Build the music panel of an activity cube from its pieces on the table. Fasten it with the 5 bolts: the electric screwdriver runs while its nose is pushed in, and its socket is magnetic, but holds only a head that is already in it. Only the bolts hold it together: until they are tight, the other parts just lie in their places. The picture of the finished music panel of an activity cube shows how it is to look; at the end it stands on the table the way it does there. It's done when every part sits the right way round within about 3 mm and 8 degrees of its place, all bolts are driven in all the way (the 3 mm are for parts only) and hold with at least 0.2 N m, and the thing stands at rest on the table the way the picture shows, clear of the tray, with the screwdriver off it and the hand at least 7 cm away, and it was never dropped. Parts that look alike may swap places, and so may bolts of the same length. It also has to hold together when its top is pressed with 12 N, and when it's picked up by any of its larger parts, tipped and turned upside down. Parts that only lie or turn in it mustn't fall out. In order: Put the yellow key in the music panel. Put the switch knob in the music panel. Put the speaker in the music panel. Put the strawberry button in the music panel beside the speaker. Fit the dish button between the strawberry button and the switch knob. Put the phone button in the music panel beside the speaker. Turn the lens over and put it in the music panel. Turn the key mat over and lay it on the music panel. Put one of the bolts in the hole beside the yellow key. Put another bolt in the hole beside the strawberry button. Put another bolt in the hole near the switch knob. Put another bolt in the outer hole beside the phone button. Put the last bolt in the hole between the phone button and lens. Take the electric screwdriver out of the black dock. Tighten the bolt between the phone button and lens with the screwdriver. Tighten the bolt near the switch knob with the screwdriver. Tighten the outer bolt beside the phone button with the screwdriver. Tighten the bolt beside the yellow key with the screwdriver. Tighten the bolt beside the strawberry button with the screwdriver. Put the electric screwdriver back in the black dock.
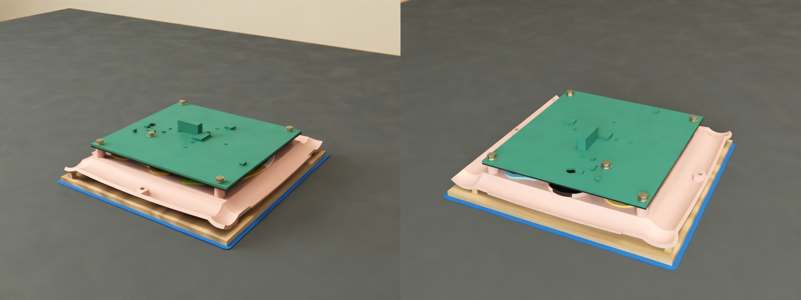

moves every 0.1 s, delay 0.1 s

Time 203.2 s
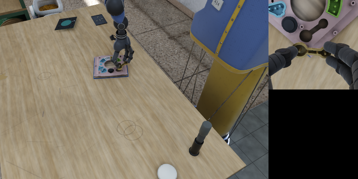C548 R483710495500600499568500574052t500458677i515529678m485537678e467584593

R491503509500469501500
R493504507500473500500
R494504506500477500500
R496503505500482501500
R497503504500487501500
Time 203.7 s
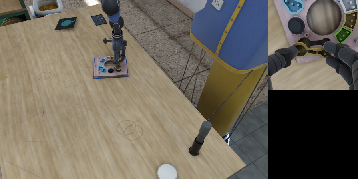C548 R477713500500600499515501599052t500458677i515529678m485537678e471585599

R498501502500493500500
hold
hold
R502499500
hold
hold
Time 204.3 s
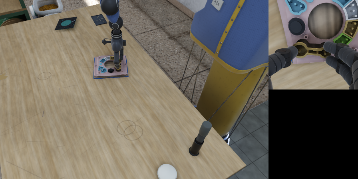C548 R476714501500600499506501600052t500458677i515529678m485537678e472586601

hold
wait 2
R501498499501499500500
hold
R501499499500500500500
hold
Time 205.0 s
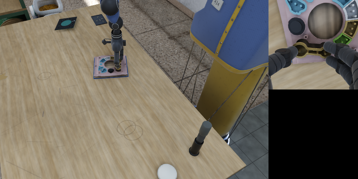C548 R476714501500600500506500600052t500458677i515529678m485537678e471586600

hold
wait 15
R501499500500499500500
R500503501500497499500
R499507501501496498500
R499507500
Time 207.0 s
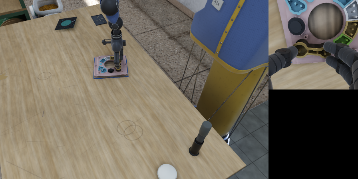C548 R476715501501600499504500600052t500458677i515529678m485537678e471586600

R500504499
R501501499
hold
hold
hold
hold
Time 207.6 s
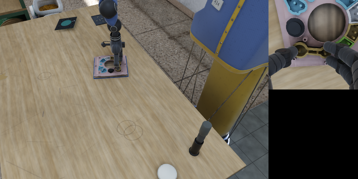C548 R475717501502600500502500600052t500458677i515529678m485537678e470587599

hold
hold
R501497500
R501496500
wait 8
R501499500
R501500500
